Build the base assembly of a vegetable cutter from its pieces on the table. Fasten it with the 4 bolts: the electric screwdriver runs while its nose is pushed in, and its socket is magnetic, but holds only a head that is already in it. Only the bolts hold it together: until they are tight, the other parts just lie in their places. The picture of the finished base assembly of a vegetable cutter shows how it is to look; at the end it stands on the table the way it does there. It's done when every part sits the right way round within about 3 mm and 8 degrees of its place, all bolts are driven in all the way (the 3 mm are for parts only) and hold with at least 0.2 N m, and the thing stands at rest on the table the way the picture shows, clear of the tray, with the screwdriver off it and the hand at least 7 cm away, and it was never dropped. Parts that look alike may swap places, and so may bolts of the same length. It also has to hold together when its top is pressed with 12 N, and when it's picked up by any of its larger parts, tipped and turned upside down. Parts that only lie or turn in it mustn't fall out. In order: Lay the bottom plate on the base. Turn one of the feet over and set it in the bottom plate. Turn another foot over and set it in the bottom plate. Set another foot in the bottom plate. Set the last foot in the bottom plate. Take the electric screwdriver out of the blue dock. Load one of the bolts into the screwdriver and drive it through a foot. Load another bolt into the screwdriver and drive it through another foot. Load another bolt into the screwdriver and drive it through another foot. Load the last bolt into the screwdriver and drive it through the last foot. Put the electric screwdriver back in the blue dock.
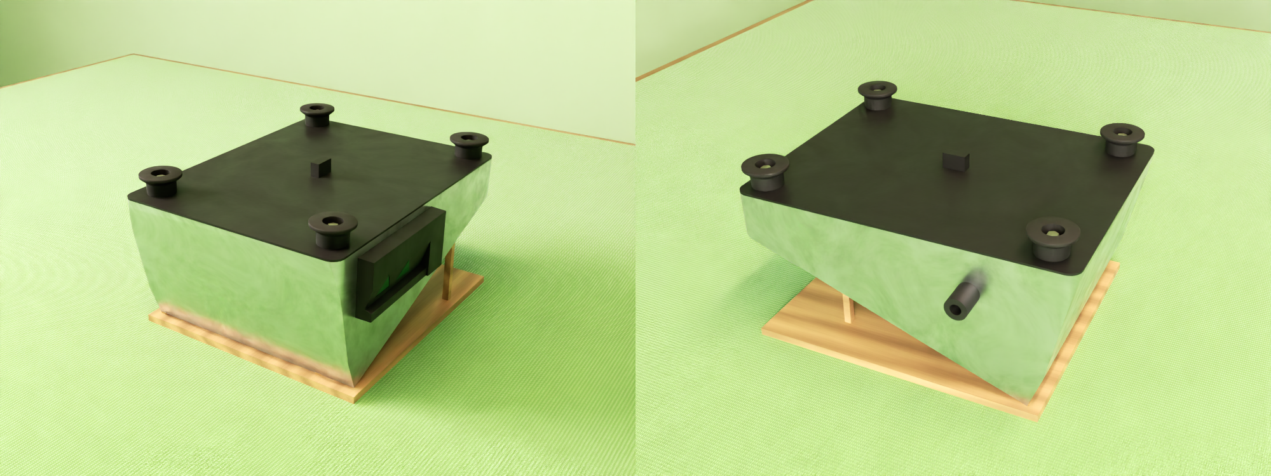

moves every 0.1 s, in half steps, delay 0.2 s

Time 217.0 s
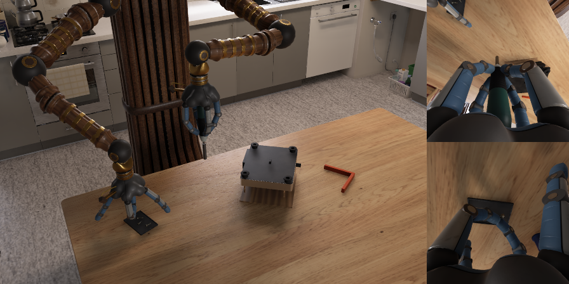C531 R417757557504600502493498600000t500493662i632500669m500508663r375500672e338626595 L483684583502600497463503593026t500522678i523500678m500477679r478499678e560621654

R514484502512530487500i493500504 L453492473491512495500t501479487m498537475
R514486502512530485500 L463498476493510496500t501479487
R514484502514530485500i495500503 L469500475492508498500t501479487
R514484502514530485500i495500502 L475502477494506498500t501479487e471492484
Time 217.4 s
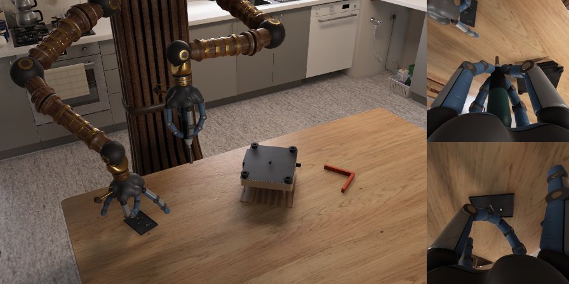C531 R420755557515598510514488598000t500493663i627500672m500508663r382500676e335629598 L470683576505599491472510595026t500522678i523500678m500477679r478499678e549618647

R514486502514532485500r501500500 L482504481496506499500t501479487
R514486502514532487500i497500501 L491504487496506499500t501479487i466496477
R514484504516530488500i496500502e496520514 L497500497t501479487
R515484504518528486500 Lt501479487
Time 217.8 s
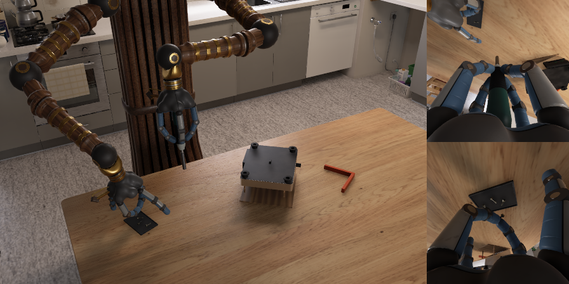C531 R423752557529594516535474590000t500493663i620500675m500508663r384500677e331634603 L465684570506599487477514596026t500522678i523500678m500477679r478499678e543617643

R514484502522528489500 Lt501479487
R514486504523526490500 Lt501479487
R514484502523526490500 L501496502t501479487
R512486503525526490500 Lt501479487
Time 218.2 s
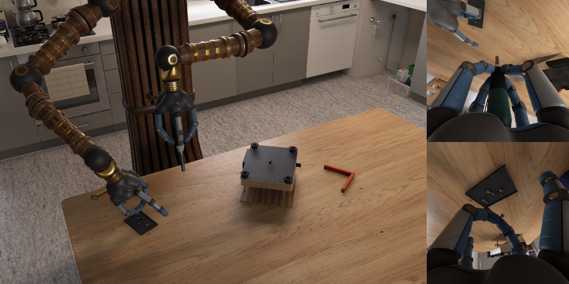C531 R426748557541589521551458575000t500493663i616500677m500508663r385500677e329638607 L464685569506599486478515596026t500522678i523500678m500477679r478499678e543617643

R512486503525524492500e514520504 Lt501479487
R511486505523524492500 Lt501479487
R512486503523526490500 Lt501479487
R512488503525524490500e513522506 Lt501479487
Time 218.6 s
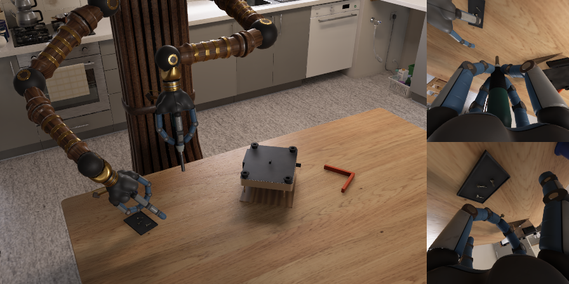C531 R429745558552581528561442554000t500493663i616500677m500508663r385500677e330643609 L464685569506599486478515596026t500522678i523500678m500477679r478499678e543617643

R512486501525524490500 Lt501479487
R514484502527524493500 Lt501479487
R514486504529522493500 Lt501479487
R515486504529520493500 Lt501479487
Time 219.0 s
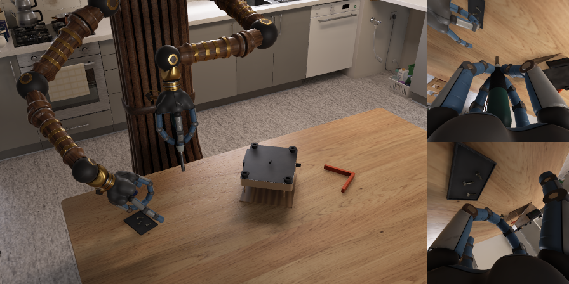C531 R433742558563571532565430530000t500493663i616500677m500508663r385500677e331647611 L464685569506599486478515596026t500522678i523500678m500477679r478499678e543617643

R515486504529518493500 Lt501479487r535500476
R514486504531518494500e527514491 Lt501479487
R514484502533516494500 Lt501479487
R512484501533514494500m499476477 Lt501479487
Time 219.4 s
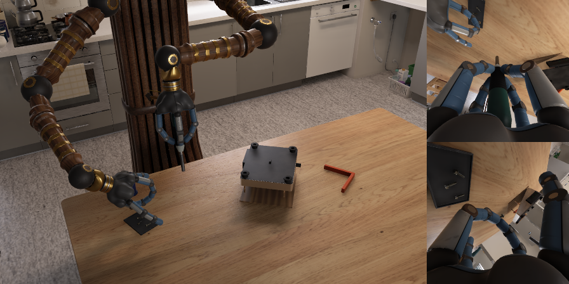C531 R436739558571560536564423503000t500493663i616500677m500508663r385500677e334651612 L464685569506599486478515596026t500522678i523500678m500477679r478499678e543617643

R514486502533516494500 Lt501479487
R516486502533516494500 Lt501479487
R515486504533514494500 Lt501479487
R513486506533514494500e531512492 Lt501479487
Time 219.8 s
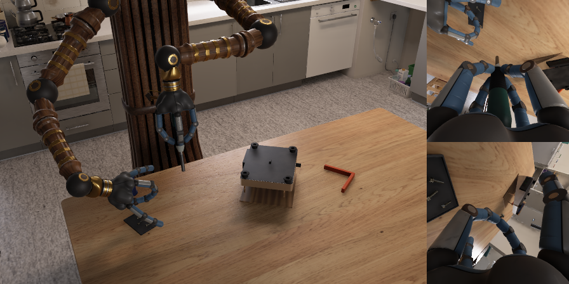C531 R439736558578548540560424475000t500493662i616500677m500508663r385500677e338654611 L464685569506599486478515596026t500522678i523500678m500477679r478499678e543617643

R514486504533514494500 Lt501479487
R514484504534512497500 Lt501479487
R514486504534510497500e539528502 Lt501479488
R514486502535508495500t500515487 Lt501479488
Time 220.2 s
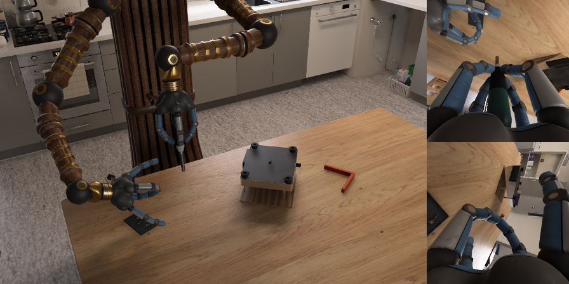C531 R442733558584536542554430453000t500493662i616500677m500508663r385500677e343657611 L464685569506599486478515596026t500522678i523500678m500477679r478499678e543617643

R517486505536506495500e557530497 Lt501479487
R516486502536504497500 Lt501479487
R515488506536502497500e564522492 Lt501479487
R515486504536502495500 Lt501479487
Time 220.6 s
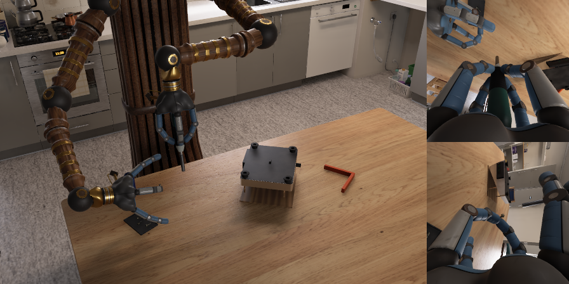C531 R445730558587522543548445432000t500493663i616500677m500508663r384500677e351663612 L464685569506599486478515596026t500522678i523500678m500477679r478499678e543617643

R515488506536502495500 Lt501479487
R515486506534502497500 Lt501479487
R515484506536502497500e560512491 Lt501479487
R517484507536502495500 Lt501479487
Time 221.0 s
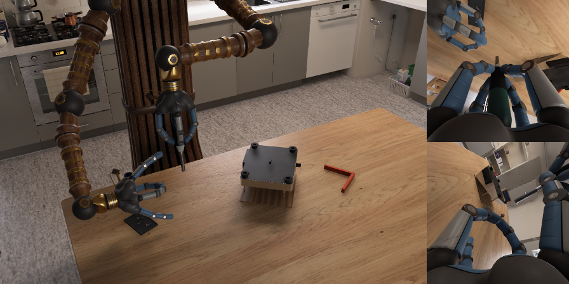C531 R448727558589505546545468416000t500493663i616500677m500508663r384500677e362666611 L464685569506599486478515596026t500522678i523500678m500477679r478499678e543617643

R524486511535502495500 Lt501479487
R531484515530502498500 Lt501479487
R545488527519502499500 Lt501479487
R550490530511502499500 Lt501479487
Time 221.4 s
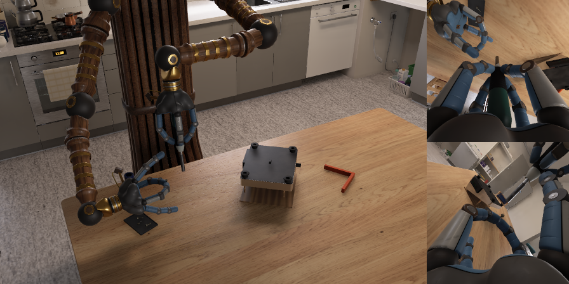C531 R452724558589491544543491410000t500493663i616500677m500508663r384500677e371669611 L464685569506599486478515596026t500522678i523500678m500477679r478499678e543617643

R541492524 Lt501479487
R527494514 Lt501479487
Lt501479487
R503498505 Lt501479487
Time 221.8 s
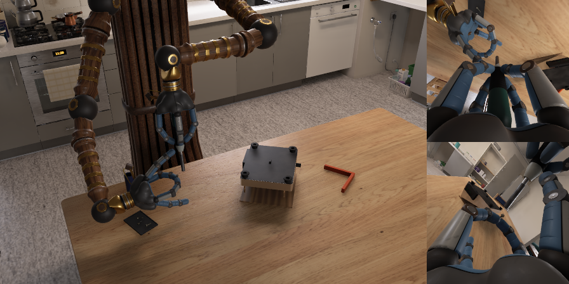C531 R462722563590486542543501410000t500493663i616500677m500508663r384500677e370674616 L464685569506599486478515596026t500522678i523500678m500477679r478499678e543617643

Lt501479487
Lt501479487
Lt501479487
Lt501479487
Lt501479487
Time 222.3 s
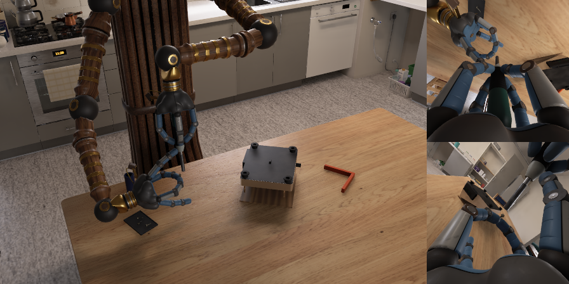C531 R463722563590486542542501409000t500493663i616500677m500508663r384500677e371674616 L464685569506599486478515596026t500522678i523500678m500477679r478499678e542617643

R501496504 Lt501479487
Lt501479487
Lt501479487
Lt501479487
Lt501479487i466495476
Lt501479487
Lt501479487
Lt501479488
Lt501479488i466496477
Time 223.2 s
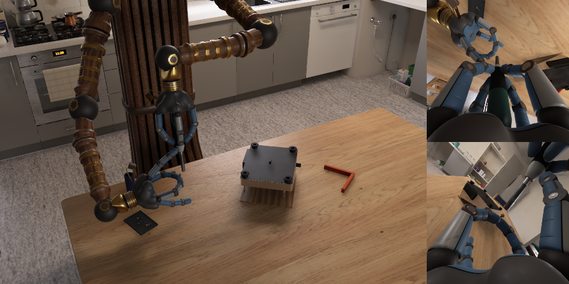C531 R463722563590486542542501409000t500493663i616500677m500508663r384500677e371674616 L464685569506599486478515596026t500522678i523499678m500477679r478499678e543617643

Lt501479488
Rt500513488i499500500m499478479 Lt501479487
Rt500510492i498500500m499482485r501500501 Lt501479487
Rt500507495m499487489 Lt501479487
Rt500505496m499490491 Lt501479488
Rt500504497i501500500m499492493 Lt501479488
Rt500503498m499493494 Lt501479487
Rt500502498i503500499m499494495r498500499 Lt501479487
Rt500501499i505500498m499495496r495500497 Lt501479487
Ri508500496r492500496 Lt501479487
Ri510500495m500496496r490500495 Lt501479488
Ri509500495m500497497r490500495 Lt501479488
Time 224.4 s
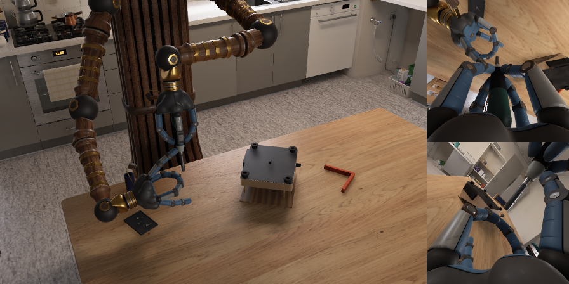C531 R463722563590486542542501409000t500492663i618500676m499508663r383500676e371674616 L464685569506599486478515596026t500522678i523499678m500477679r478499678e543617643

Ri508500495r491500495 Lt501479487
Ri507500496r493500496 Lt501479487
Rt500501500i506500496r495500496 Lt501479487
Rt500501499i505500497m500496497r495500497 Lt501479487
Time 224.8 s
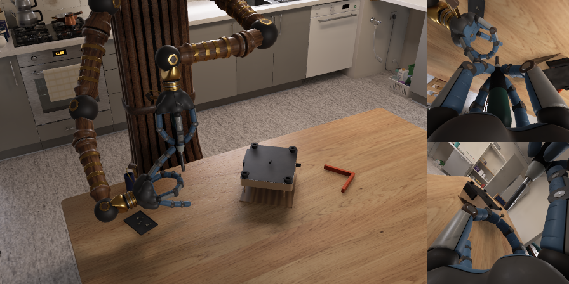C531 R463722563590486542542501409000t500493663i628500670m499508663r371500670e371674616 L464685569506599486478515596026t500522678i523499678m500477679r478499678e543617643

Rt500503497i501500499m500493494r499500499 Lt501479488
Rt500506496i494500504m500490492r505500503 Lt501479488
Rt500506496i492500505r508500505 Lt501479487m498537474
Ri492500505r508500505 Lt501479487
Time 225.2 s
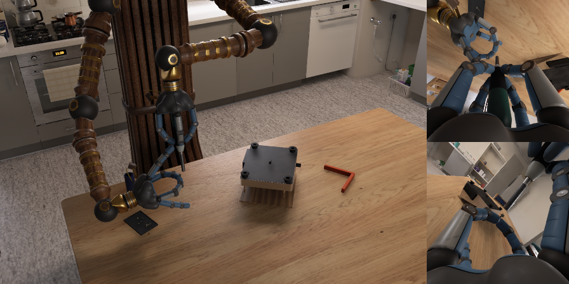C531 R463722563590486542542501409000t500492663i633500668m499508662r367500668e371674616 L464685569506599486478515596026t500522678i523499678m500477679r478499678e543617643

Ri492500505r508500505 Lt501479487
Ri492500504m501489491r508500504 Lt501479488
Lt501479488
Ri496500502r505500502 Lt501479488
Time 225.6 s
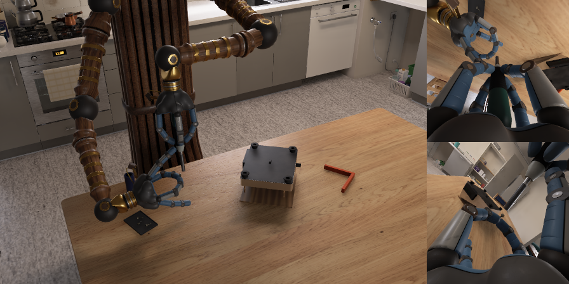C531 R463722563590486542542501409000t500493663i623500674m499509663r377500674e371674616 L464685569506599486478515596026t500522678i523499678m499477678r478500678e543617643

Ri496500501r504500502 Lt501479487
Ri497500501 Lt501479487
Lt501479487
Lt501479488r535499476
Lt501479488
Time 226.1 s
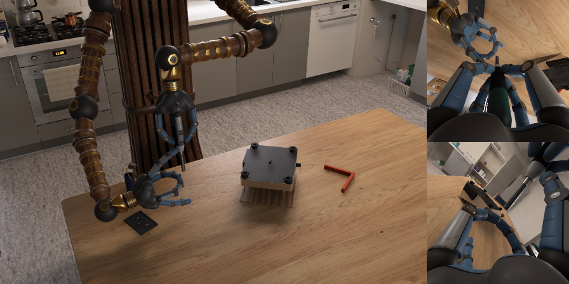C531 R463722563590486542542501409000t500493663i616500677m499509663r384500677e371674616 L464685569506599486478515596026t500522678i523499678m499477678r478500678e543617643

Lt501479487
Lt501479487
Rt500506495 Lt501479487
Lt501479488
Lt501479488
Rm501489492 Lt501479487
Lt501479487
Lt501479487
Lt501479488i466497477
Lt501479488
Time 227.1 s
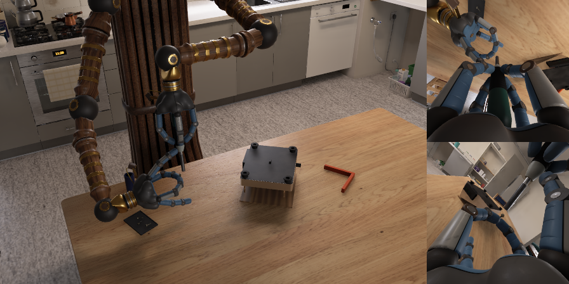C531 R463722563590486542542501409000t500493663i616500677m499508663r384500677e371674616 L464685569506599486478515596026t500522678i523499678m500477678r478499678e543617643

Lt501479487
Lt501479487
Lt501479487
Lt501479488
Lt501479488
Lt501479487m499537474
Rt500505496m501490492 Lt501479487
Rt500504496m501492493 Lt501479487
Rt500503497m501493494 Lt501479488
Rt500503498m501494495 Lt501479488
